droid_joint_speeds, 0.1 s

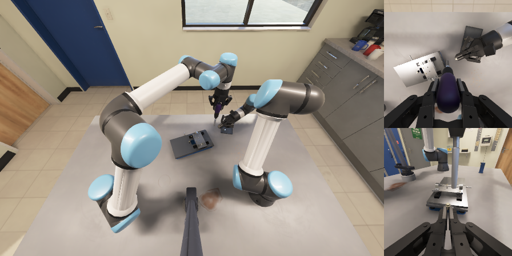R joints -15 32 102 64 47 14, 499 -228 860, -48 84 -24, 87 49 0, 3. L joints 44 31 56 87 90 44, 483 -169 1069, 0 0 -100, 0 -100 0, 34. Camera -86 -1 1616, 60 -1 -80, -1 -100 0

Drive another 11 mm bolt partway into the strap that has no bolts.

[0.00, 0.00, 0.00, 0.00, 0.00, 0.00, 1.00, 0.09, 0.36, -0.60, -0.27, 0.02, 0.09, 0.71]
